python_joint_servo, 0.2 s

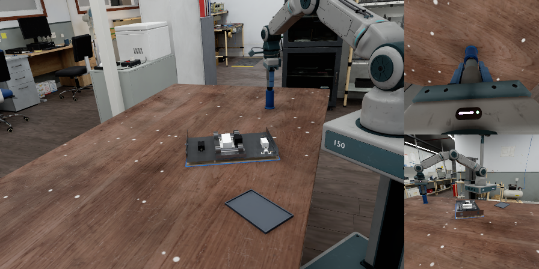R joints 105 59 -1 59 1 62 -76, -120 -649 121, 0 0 -100, -51 -86 0, 34. Torso joints 525. Base. Camera 864 394 497, -45 -80 -40, -85 52 -7
arm.servo_j([1.832, 1.035, -0.024, 1.027, 0.024, 1.082, -1.319])
arm.gripper.move(0.034)
torso.move(0.525)
base.move(0.000, 0.000, 0.000)

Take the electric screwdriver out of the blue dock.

arm.servo_j([1.829, 0.999, -0.025, 1.017, 0.024, 1.125, -1.317])
arm.gripper.move(0.000)
